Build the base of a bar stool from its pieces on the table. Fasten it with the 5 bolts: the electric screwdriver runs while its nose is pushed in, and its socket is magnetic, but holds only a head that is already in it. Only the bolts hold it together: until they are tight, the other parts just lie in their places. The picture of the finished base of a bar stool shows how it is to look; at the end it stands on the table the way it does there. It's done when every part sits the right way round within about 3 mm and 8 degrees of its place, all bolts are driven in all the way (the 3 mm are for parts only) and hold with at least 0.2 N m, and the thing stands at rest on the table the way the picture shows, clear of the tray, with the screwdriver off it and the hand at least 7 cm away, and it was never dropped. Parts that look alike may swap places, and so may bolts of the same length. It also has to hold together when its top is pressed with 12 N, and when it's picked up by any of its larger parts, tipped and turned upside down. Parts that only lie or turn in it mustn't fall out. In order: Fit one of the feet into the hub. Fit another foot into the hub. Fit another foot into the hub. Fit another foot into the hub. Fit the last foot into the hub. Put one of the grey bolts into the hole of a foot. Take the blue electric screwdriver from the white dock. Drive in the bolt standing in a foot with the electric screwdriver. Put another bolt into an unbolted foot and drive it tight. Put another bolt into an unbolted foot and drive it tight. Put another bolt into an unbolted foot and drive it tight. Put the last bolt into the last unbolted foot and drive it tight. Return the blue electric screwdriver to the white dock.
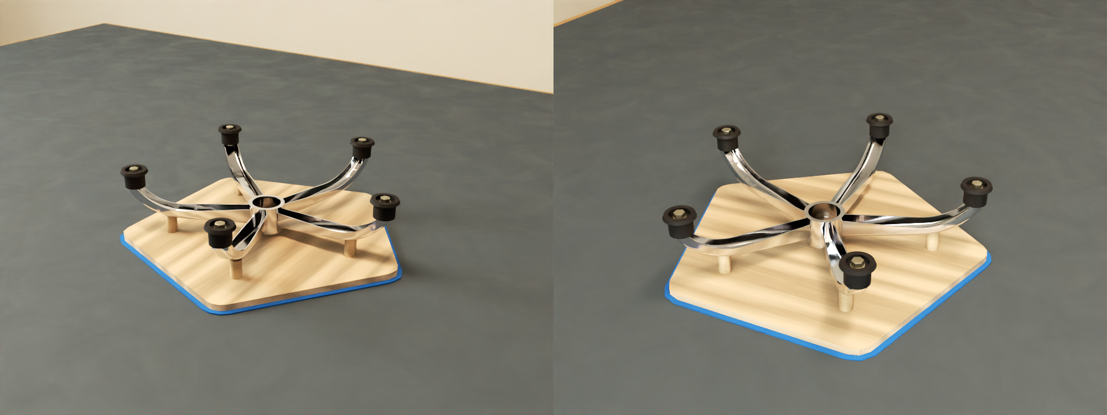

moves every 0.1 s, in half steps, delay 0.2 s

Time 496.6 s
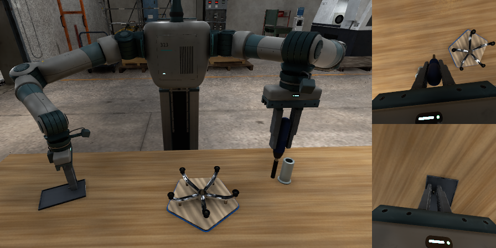C527 R396645404500600500542500409016e342558469 L568587380500600500400500498031e622535444

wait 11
R502498502500500500484
hold
hold
hold
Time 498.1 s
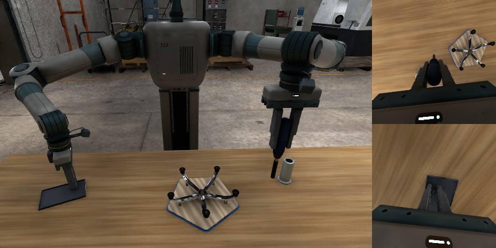C527 R396645404500600500542500409008e342558469 L568587380500600500400500498031e622535444

R502490502
R506468500500500498500
R514438498498502496500
R524408496498504492500
R544396493498506486500
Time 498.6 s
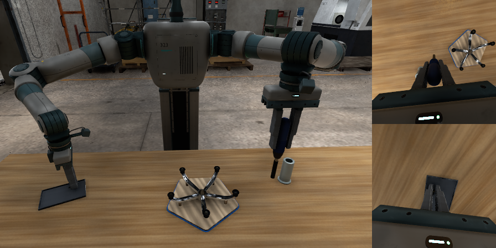C527 R397641404501600500542499409009e342556469 L568587380500600500400500498031e622535444

R576404487498510478500
R610428483498512472500
R634456482498514466500
R646476482496516464500e531520458
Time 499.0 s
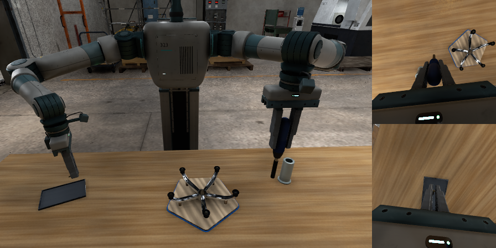C527 R405627403509600498538495407009e342553467 L568587380500600500400500498031e622535444

R648486482496516462500
R648488480498516460500
R646486480498516460500
R646488476500516460500
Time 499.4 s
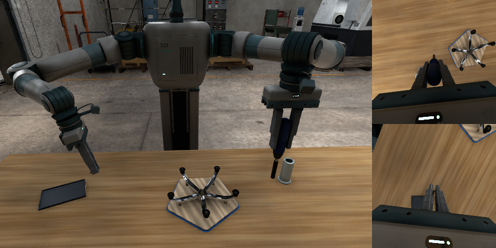C527 R428623399528596495527487405009e348556460 L568587380500600500400500498031e622536444

R646492476500516460500
R646494476500514460500
R646494476500514460500e554550465
R646492478502514460500
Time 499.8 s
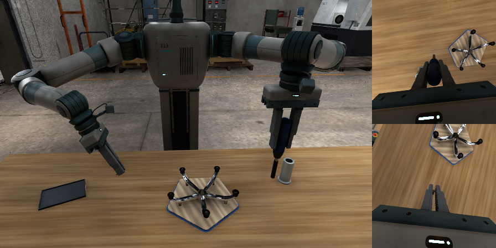C527 R455621395550586492514483402009e355564454 L568587380500600500400500498031e622536444

R646490480502514460500
R646488480502514460500
R644488476504512460500
R644486474504512460500
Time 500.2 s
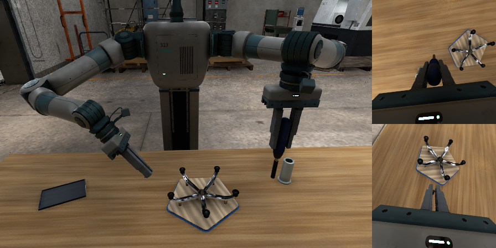C527 R476620391566575490504483402009e365572448 L568587380500600500400500498031e622535445

R644484474506512460500
R644484476506512460500
R642482478506510460500
R638486480506510462500e598564483
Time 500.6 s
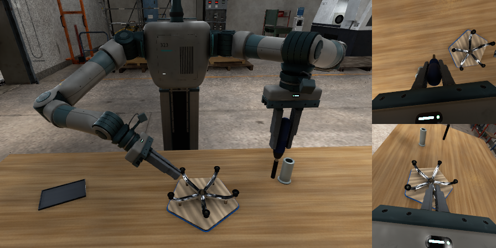C527 R500618387580559488495487401009e379583444 L568587380500600500400500498031e622535445

R630492482506508464500
R618496483504508466500
R600504485504506470500
R582512487504506476500
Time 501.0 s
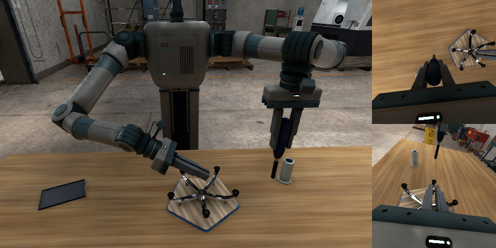C527 R526616383591539486488494401009e395593441 L568587380500600500400500498031e622535445

R566520487502504480500
R554526491502504484500
R542524493502502488500
R528518496502502492500
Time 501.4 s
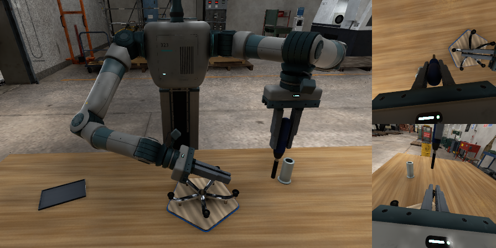C527 R538619381595528485485498401009e407602443 L568587380500600500400500498031e622535445

hold
R504502502
hold
hold
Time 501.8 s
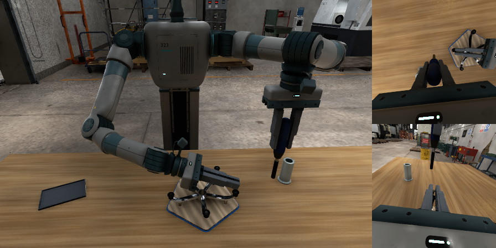C527 R542621380596525485484500401009e412605445 L568587380500600500400500498031e622535445

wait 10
R498498502
R498502502
R498506502
R498510504
R498510504
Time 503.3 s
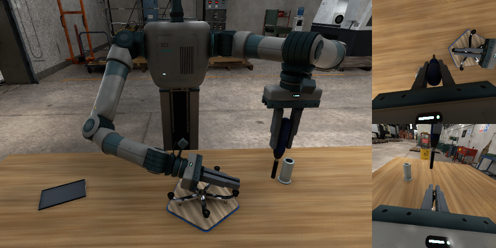C527 R542622380596525485484500401009e412606445 L568587380500600500400500498031e622535445

R500510504
R500510502
R500508502
R498508502
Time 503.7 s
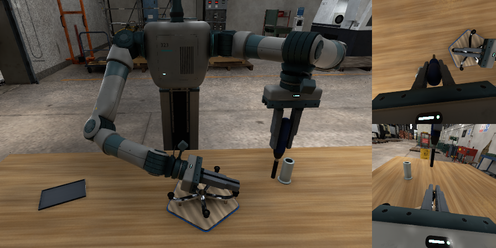C527 R542624380596525485484500401009e413607446 L568587380500600500400500498031e622535445

R498506502
hold
R498504502
hold
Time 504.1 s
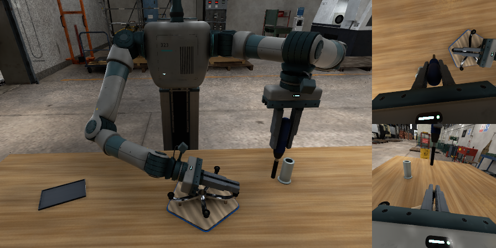C527 R542626380596525485484500401009e413608447 L568587380500600500400500498031e622535445

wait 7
R498498502
R498498502500500500515
R498500502500500500507
hold
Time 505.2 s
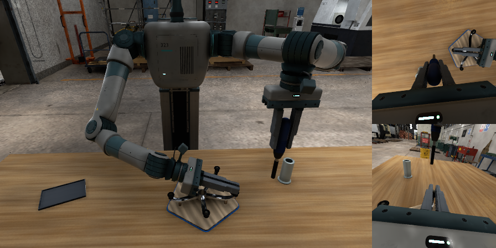C527 R542626380596525485484500401009e413608447 L568587380500600500400500498031e622535445

hold
hold
R492496504
R490496504
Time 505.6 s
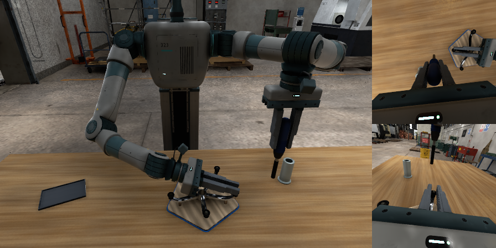C527 R542626380596525485484500401016e413608447 L568587380500600500400500498031e622535445

R490500504
R494504502
R496508502
R496512502
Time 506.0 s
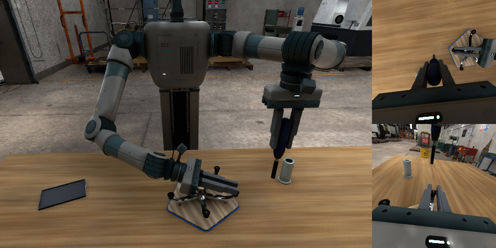C527 R541626380596525485484500401016e413608447 L568587380500600500400500498031e622535445

R496516502
R498518502
hold
R498518504
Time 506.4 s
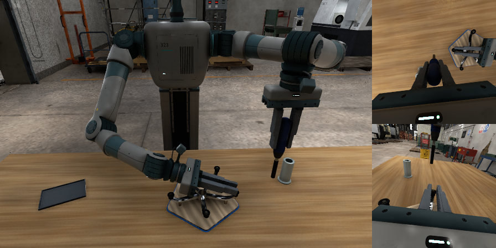C527 R541626380596523484484500401016e413609448 L568587380500600500400500498031e622535444

hold
hold
hold
hold
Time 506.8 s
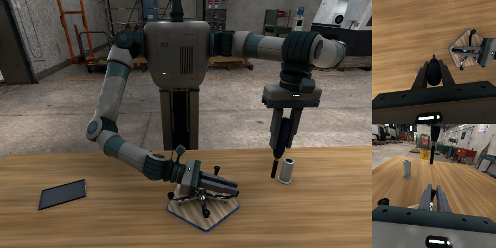C527 R541626380596522484484500401016e414609448 L568587380500600500400500498031e622535444

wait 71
L482500500
L460506498
L434512495
L418518493
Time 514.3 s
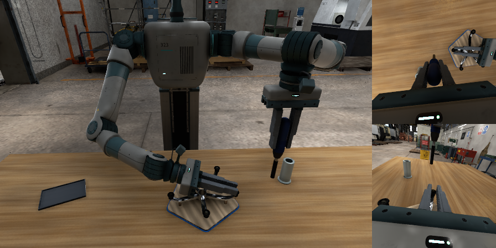C527 R541626380596523484484500401016e414609448 L566588380500600500400500498031e621536443

L416522495
L424524497
L436526499
L446526501
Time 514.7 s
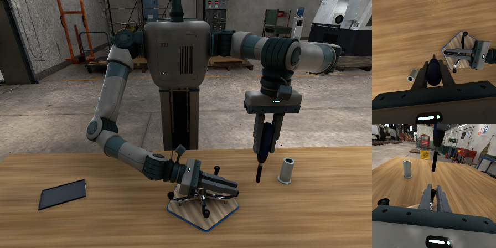C527 R541626380596522484484500401016e414609448 L553591379500600500400500498031e613538438

L456524501
L466520504
L478512502
hold
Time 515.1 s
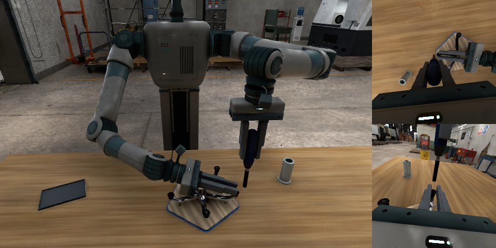C527 R541626380596522484484500401016e414609448 L545596379500600500400500498031e609540435

hold
hold
hold
hold
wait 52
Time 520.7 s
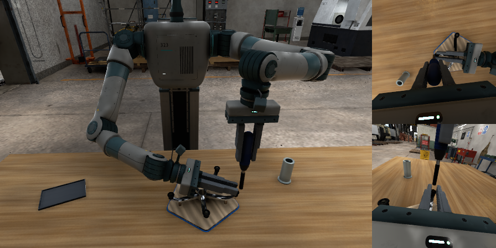C527 R541626380596522484484500401016e414609448 L544597379500600500400500498031e608541434

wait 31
R498514504
R498508504
R498504504
R498498504
hold
R498498506
R498500506
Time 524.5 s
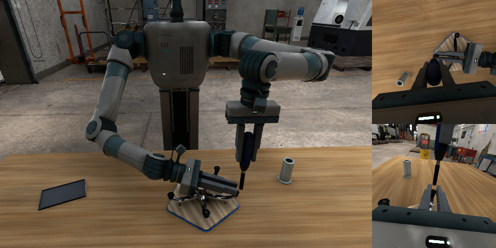C527 R541626380596524484484500401016e413608447 L544597378500600500400500498031e608541434

R498506504
R498512502
R498516502
R498518504
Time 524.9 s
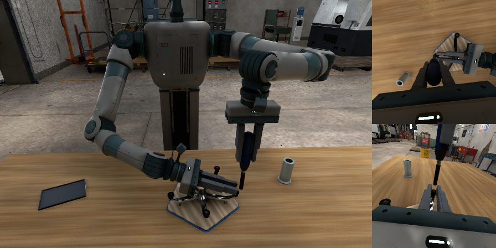C527 R541626380596524484484500401016e413608447 L544597379500600500400500498031e608540434

hold
hold
R500518504
hold
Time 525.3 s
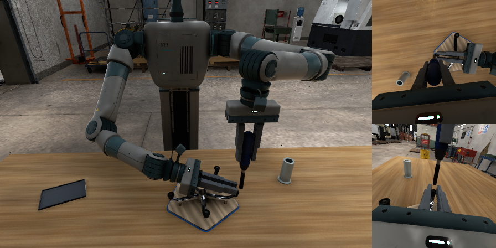C527 R541626380596523484484500401016e413609448 L544597379500600500400500498031e608541434

hold
hold
hold
hold
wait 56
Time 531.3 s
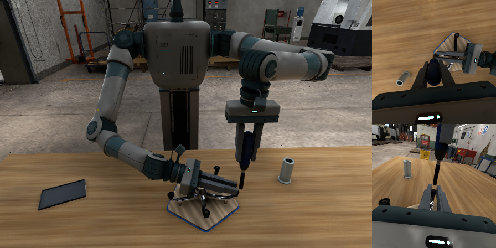C527 R541626380596522484484500401016e413610448 L544597379500600500400500498031e608541434

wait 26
L498498502
L490500504
L480502506
L478504506
L482508504
L490514504
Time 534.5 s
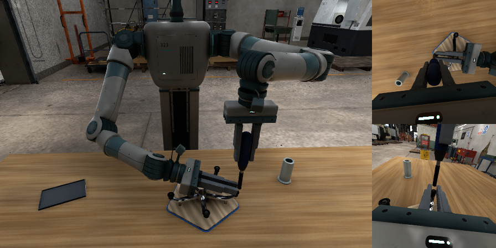C527 R541626380596522484484500401016e413610448 L541598379500600500400500498031e607541433

L494520502
L498522502
L500524500
L500524502
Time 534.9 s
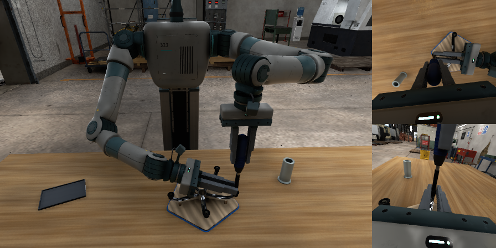C527 R541626380596523484484500401015e413610448 L540600380500600500400500498031e606542433

L500516502
L500512502
hold
hold
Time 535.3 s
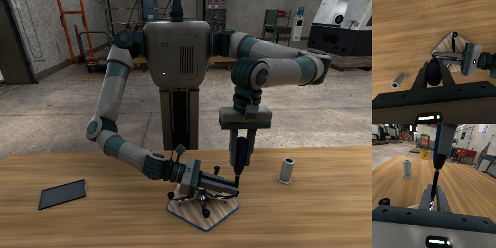C527 R541626380596523484484500401015e413610448 L540602380500600500400500498031e606543433

L500510500
hold
hold
L500510502
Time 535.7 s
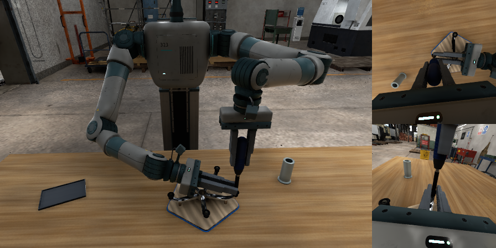C527 R541626380596522484484500401015e413610448 L540602379500600500400500498031e606543433

hold
L500510502
hold
L500512502
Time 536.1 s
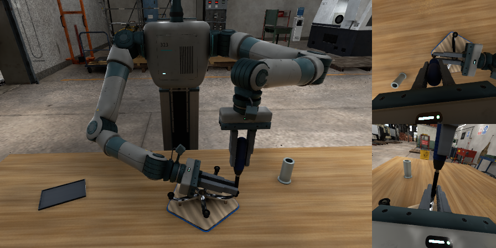C527 R541626380596522484484500401015e413610448 L540602380500600500400500498031e606544433

hold
hold
hold
hold
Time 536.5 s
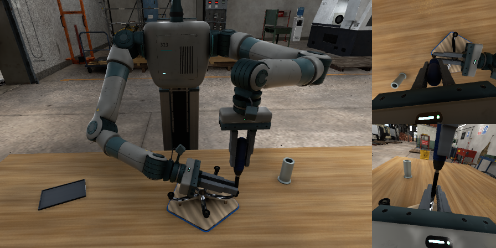C527 R541626380596522484484500401015e413610448 L540602380500600500400500498031e606544433

L502512500
hold
hold
L500512502
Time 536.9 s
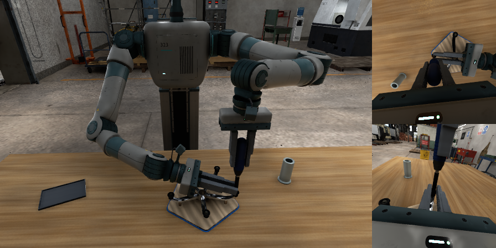C527 R541626380596522484484500401015e414610448 L540603379500600500400500498031e606544433

hold
hold
hold
L500512502
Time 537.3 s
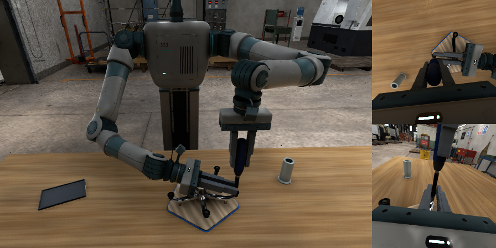C527 R541626380596522484484500401015e414610448 L540603380500600500400500498031e606544433

hold
hold
hold
hold
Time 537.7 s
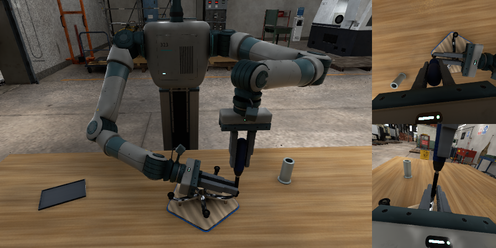C527 R541626380596523484484500401015e413610448 L540603380500600500400500498031e606544433

L500512500
hold
hold
L500512502
hold
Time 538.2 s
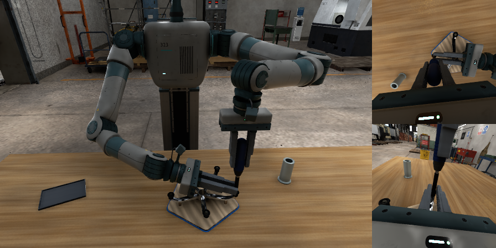C527 R541626380596523484484499401015e414610448 L540603379500600500400500498031e606544433

hold
hold
hold
hold
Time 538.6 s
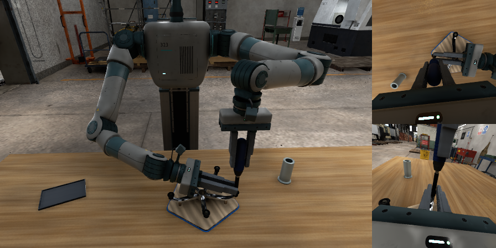C527 R541626380596523484484500401015e414610448 L540603380500600500400500498031e606544433

hold
hold
hold
Le498526502
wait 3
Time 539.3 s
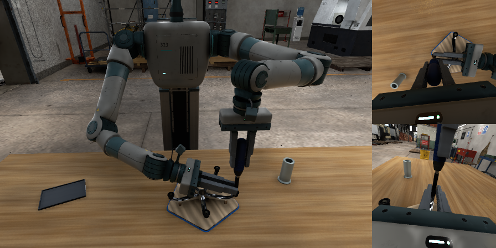C527 R541626380596523484484500401015e413610448 L540603380500600500400500498031e606546433

hold
hold
hold
hold
